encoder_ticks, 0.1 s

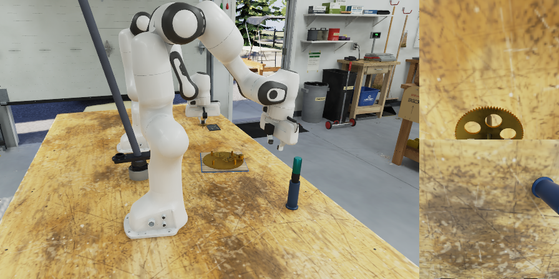R joints 8 -6 -3 142 1 49 0, 501 -319 221, -9 2 -100, 7 -100 -2, 52. L joints 13 -7 -10 166 -5 21 -91, 405 331 122, 0 1 -100, -99 17 0, 3. Camera -75 -1236 654, 29 88 -37, 95 -32 0
2136,1982,2018,3666,2062,2606,2050,52,2200,1967,1940,3937,1996,2287,1008,3

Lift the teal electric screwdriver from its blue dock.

2102,1964,1985,3659,2041,2601,2021,52,2269,1974,1955,3915,2023,2299,854,0
